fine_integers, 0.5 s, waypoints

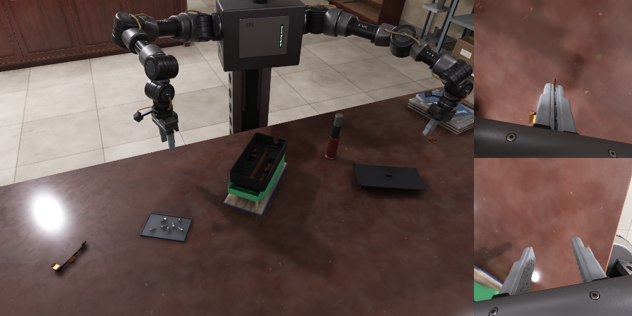R 534 -450 147, 0 0 -100, -91 -42 0, 50. L 555 605 59, 6 -34 -94, -17 92 -34, 1. Base. Camera 1580 -403 922, -75 15 -64, 19 98 0
53378,-45005,14678,-26500,16838,42,4995,55460,60521,5944,-2805,30493,-5360,82,0,0,0

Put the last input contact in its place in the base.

53538,-42720,15174,-25866,17408,577,3734,55507,57228,8376,-1167,30341,-5319,19,0,0,2
